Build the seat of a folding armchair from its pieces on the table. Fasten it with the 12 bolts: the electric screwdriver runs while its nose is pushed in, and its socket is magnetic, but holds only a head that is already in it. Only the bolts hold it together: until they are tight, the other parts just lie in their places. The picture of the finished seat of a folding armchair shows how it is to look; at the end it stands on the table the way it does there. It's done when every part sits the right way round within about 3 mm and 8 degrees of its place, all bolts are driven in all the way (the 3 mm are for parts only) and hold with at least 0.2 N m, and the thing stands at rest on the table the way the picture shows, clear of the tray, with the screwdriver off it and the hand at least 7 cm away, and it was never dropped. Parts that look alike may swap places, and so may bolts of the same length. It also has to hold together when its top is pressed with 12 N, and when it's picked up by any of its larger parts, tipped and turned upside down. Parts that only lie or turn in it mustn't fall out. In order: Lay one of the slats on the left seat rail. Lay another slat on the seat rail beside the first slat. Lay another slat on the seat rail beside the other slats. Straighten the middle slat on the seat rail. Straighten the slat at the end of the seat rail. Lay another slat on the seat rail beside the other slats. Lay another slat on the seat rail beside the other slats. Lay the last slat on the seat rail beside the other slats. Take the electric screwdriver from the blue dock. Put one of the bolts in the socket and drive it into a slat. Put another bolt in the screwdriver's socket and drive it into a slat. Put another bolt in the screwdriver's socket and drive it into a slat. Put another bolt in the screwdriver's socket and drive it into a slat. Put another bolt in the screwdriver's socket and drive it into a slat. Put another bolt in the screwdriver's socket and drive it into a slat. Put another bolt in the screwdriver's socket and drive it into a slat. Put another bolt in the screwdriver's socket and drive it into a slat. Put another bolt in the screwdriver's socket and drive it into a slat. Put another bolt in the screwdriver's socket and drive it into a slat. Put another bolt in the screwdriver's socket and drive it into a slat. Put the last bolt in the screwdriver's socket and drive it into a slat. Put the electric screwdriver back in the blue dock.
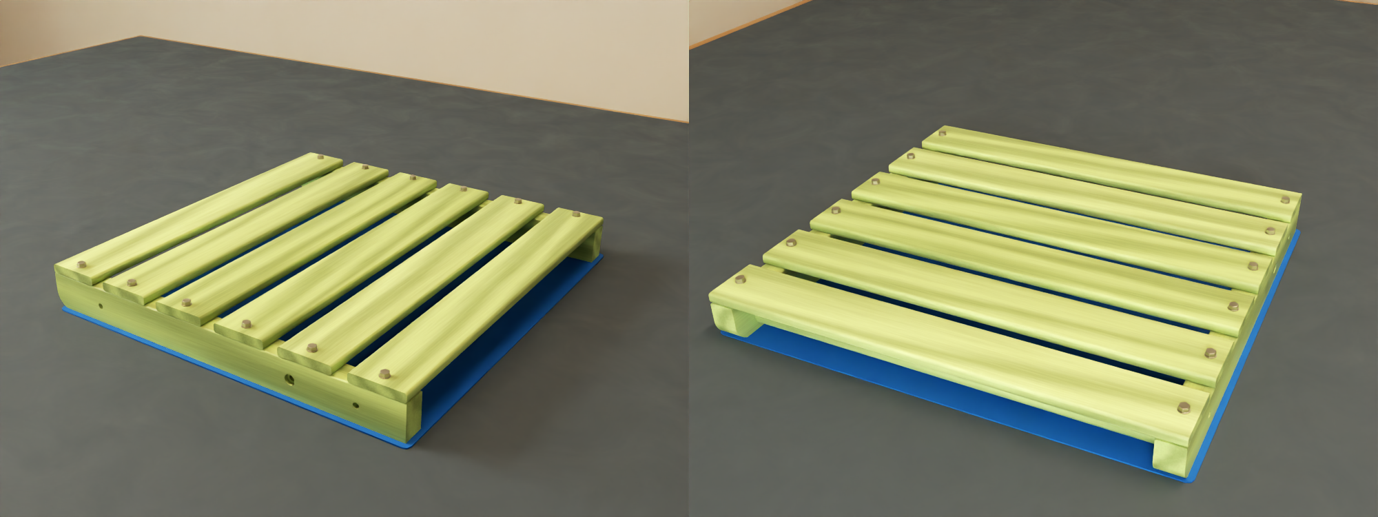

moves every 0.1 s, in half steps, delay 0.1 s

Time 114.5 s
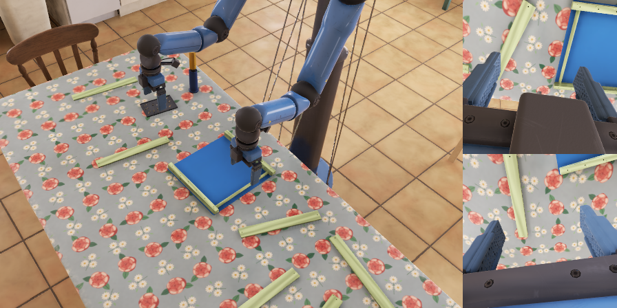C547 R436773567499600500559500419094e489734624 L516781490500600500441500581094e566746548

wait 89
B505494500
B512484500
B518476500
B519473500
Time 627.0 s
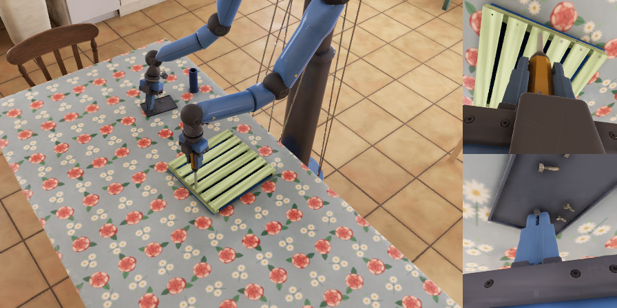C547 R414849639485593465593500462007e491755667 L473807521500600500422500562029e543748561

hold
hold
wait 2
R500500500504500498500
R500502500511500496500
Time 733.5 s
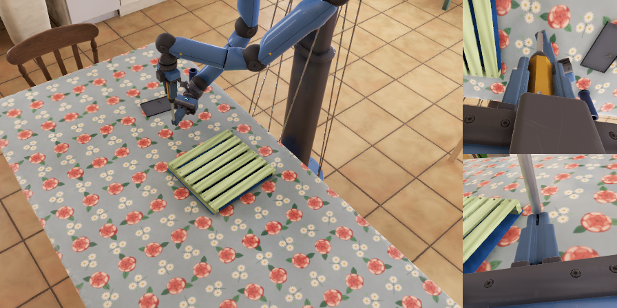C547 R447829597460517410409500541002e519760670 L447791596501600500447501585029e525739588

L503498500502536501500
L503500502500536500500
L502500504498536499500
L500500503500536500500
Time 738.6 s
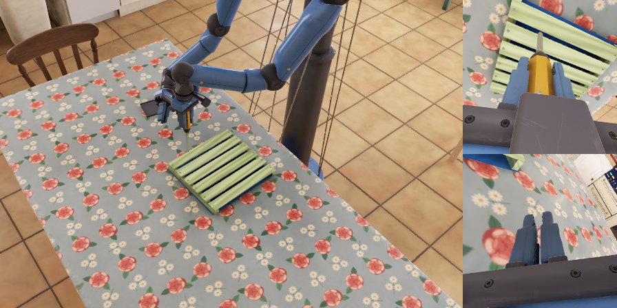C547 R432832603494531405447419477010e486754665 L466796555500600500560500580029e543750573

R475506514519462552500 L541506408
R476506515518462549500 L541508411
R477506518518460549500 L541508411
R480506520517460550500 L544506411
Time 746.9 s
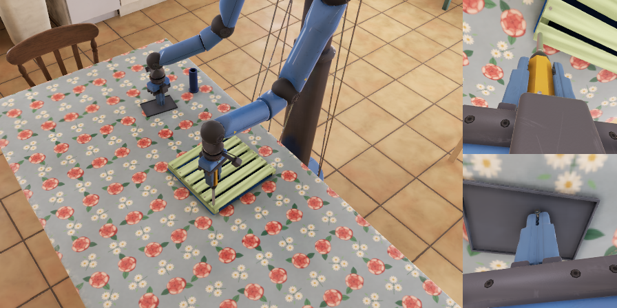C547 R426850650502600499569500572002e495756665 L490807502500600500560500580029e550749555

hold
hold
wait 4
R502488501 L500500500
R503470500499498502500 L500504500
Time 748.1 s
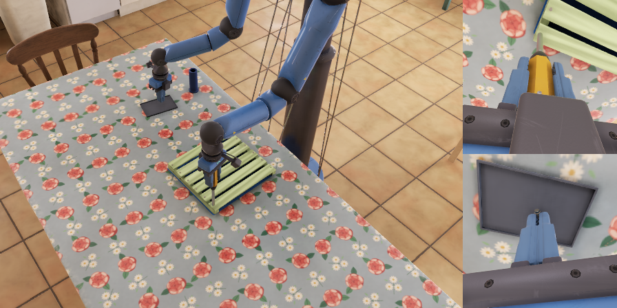C547 R428841645486599500560509580002e509759667 L490808502500600499560500580029e550749555

R524486441506464552500 L503508500
R523486440505462554500
R523486440505462554500 L502508501
R524486441503462552500 L502510501
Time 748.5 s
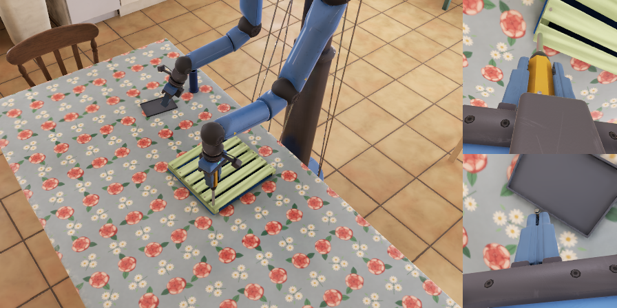C547 R433838632449586496529522593002e526759674 L490808502500600500560500580029e550749555

R523486442503464550500
R523486442504466548500
R522486444504468545500
R525488446503468542500
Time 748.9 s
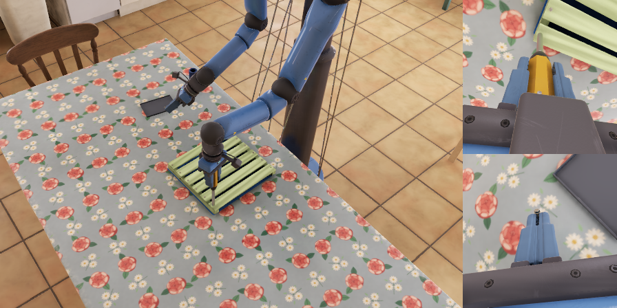C547 R438834620425563481496523597002e529758681 L490808502500600499560500580029e550749555

R525488449504470541500 L500508500
R524488448504472541500
R522486447503472540500
R525484446504470541500 L503508500
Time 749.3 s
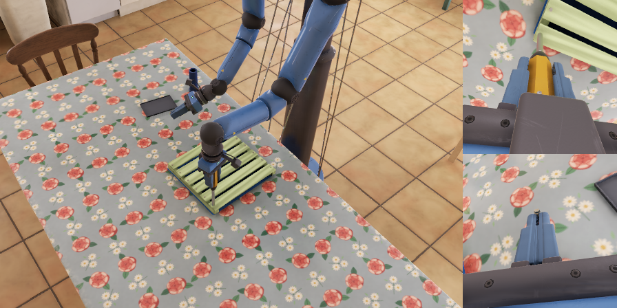C547 R444832608415539465468514594002e526759682 L490808502500600499560500580029e550749555

R525484446504470541500
R520484450502472537500 L503510500
R506490462502482524500
R495494476502492511500
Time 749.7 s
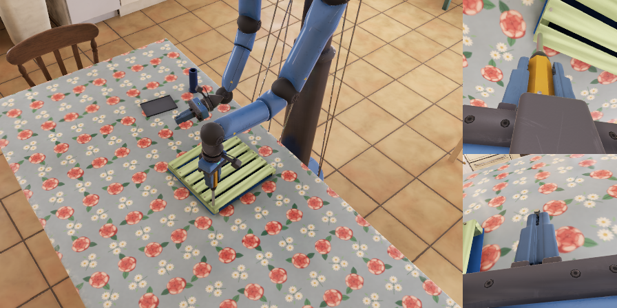C547 R448829598415519450449501586002e521759676 L490809502500600500560500580029e550749555

R491498488
hold
R498498499
R500498497 L502508501
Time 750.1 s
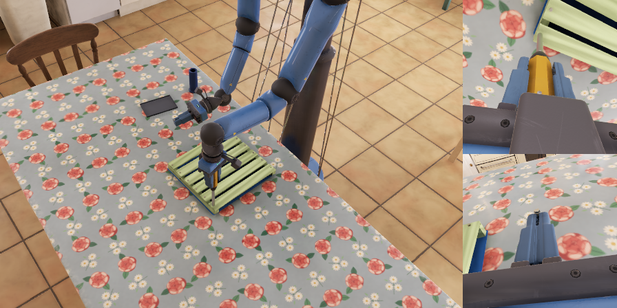C547 R447829597416518449448500586002e521759674 L490809502500600500560500580029e550749555

R498500496
hold
L501510498
hold
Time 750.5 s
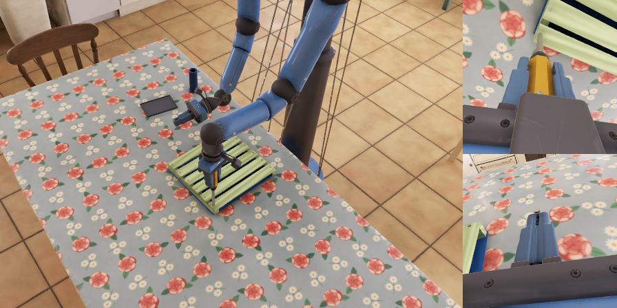C547 R447829597416518449448500586002e521759674 L490809502500600500560500580029e550749555

hold
hold
L502510501
hold
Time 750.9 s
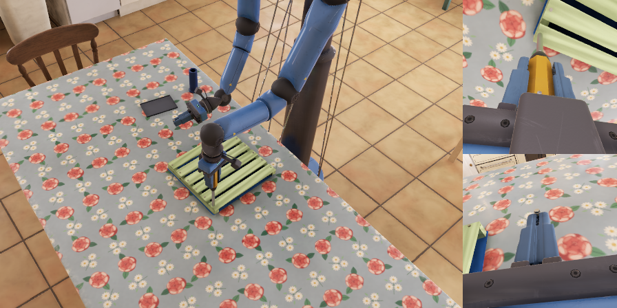C547 R447829597416518449448500586002e521759674 L490809502500600500560500580029e550749555

hold
hold
hold
L503510500
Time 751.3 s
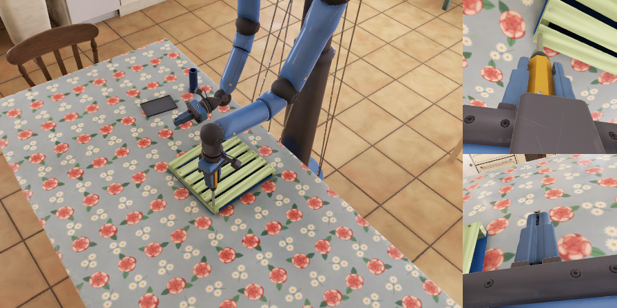C547 R447829597416518449448500586002e521759674 L490809502500600499560500580029e550749555

hold
hold
hold
hold
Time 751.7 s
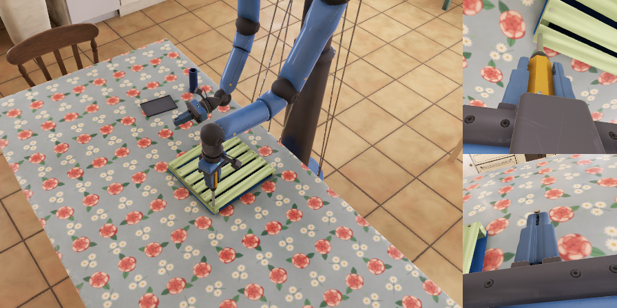C547 R447829597416518449448500586002e521759674 L490809502500600500560500580029e550749555

hold
hold
hold
hold
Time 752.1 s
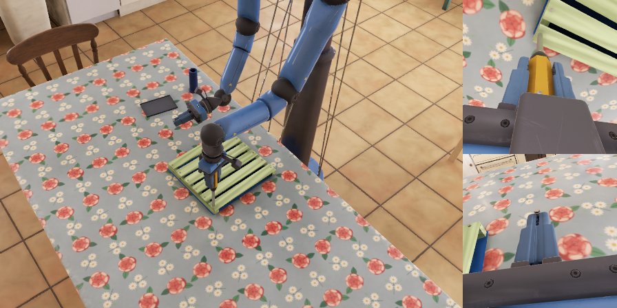C547 R447829597416518449448500586002e521759674 L490809502500600500560500580029e550749555

hold
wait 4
L502504501
L503488500
L499472504
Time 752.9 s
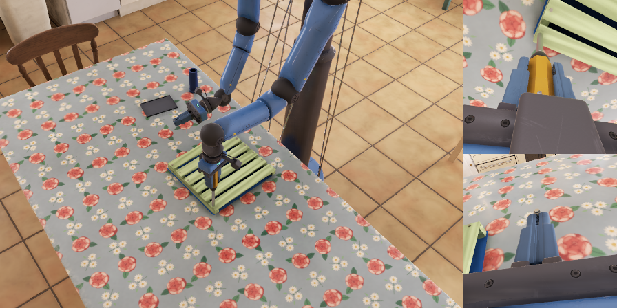C547 R447829597416518449448500586002e521759674 L490809502500600499560500580029e550749555

L488462523
L475460546
L467470570
L461478583
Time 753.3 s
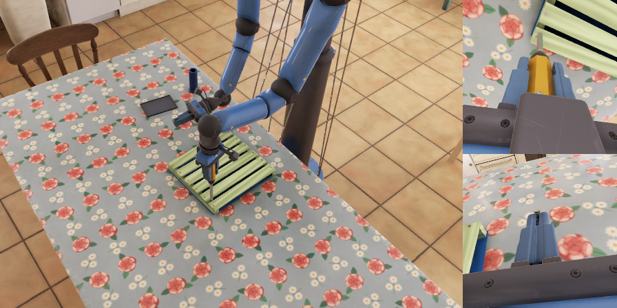C547 R447829596416518449448500586002e521759674 L487802509501600499560500580029e549750559

L459482589
L460484590
L461484588
L461482586
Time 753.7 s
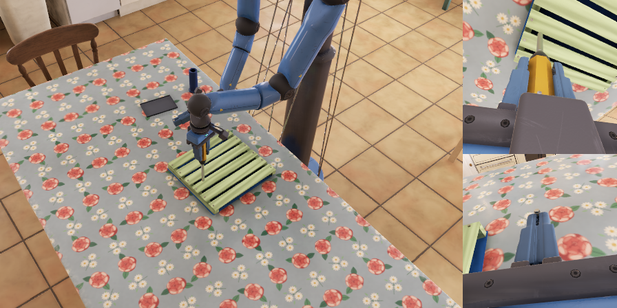C547 R447829597416518449448500586002e521759674 L478798529501600499560500580029e547751566

L460482587502498501500
L461482588
L461482588
L461482588
